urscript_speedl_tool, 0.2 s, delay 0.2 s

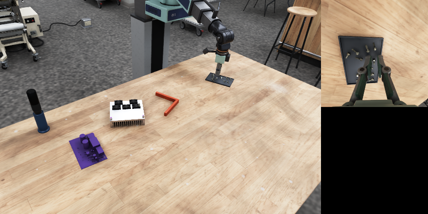R 369 690 1254, 5 99 13, 36 -14 92, 13. Base. Camera 723, 3 61 79, 100 -4 0

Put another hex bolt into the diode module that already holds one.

speedl(in_tool([0.000, -0.001, 0.010, -0.05, 0.07, -0.06]), a=5)
rq_move(220)
set_base([0.000, 0.000, 0.00])
